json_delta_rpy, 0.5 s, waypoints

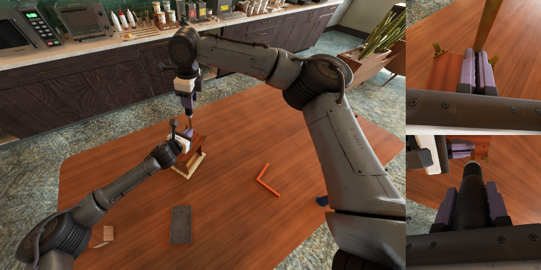R 591 -166 438, 1 1 -100, 73 -69 0, 34. L 589 -149 260, 53 -80 -29, -83 -56 0, 3. Base. Head -27 54. Camera 225 -33 761, 52 -27 -81, -45 -89 0

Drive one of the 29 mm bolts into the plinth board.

{"right": {"position": {"x": 0.0, "y": -0.2, "z": -4.9}, "grip": 0.00}, "left": {"position": {"x": 1.8, "y": -3.0, "z": 0.5}, "rotation": {"roll": -7.2, "pitch": -4.8, "yaw": 0.3}, "grip": 0.06}, "base": {"forward": 0.1, "left": 0.0, "turn_left": 0.0}, "head": {"pan": -0.1, "tilt": 0.0}}
